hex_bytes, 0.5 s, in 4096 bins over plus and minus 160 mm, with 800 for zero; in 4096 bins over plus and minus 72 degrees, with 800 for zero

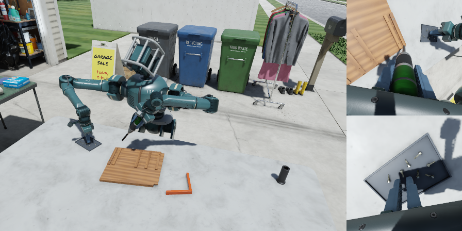R -506 899 1175, 0 100 0, -54 0 84, 10. L -176 688 1061, -55 82 15, -57 -50 65, 35. Base. Camera 930, 2 51 86, 100 -4 0

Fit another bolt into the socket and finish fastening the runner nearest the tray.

8297F487E800800800E77800800800800800800FFF800800800
